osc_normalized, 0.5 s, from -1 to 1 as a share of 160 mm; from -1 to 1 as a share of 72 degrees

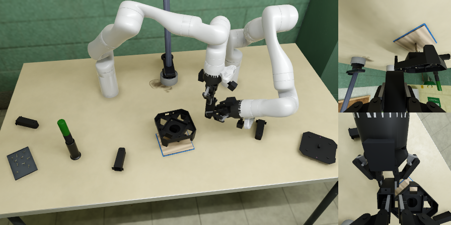R 442 119 272, 0 0 -100, 81 -58 0, 12. L 437 140 188, -50 -71 -50, 82 -57 0, 29. Camera 1292 -143 1121, -68 7 -73, 12 99 -1

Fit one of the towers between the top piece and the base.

[0.001, 0.000, -0.002, 0.000, 0.000, 0.000, 0.99, 0.000, 0.000, 0.000, 0.000, 0.000, 0.000, 0.99]
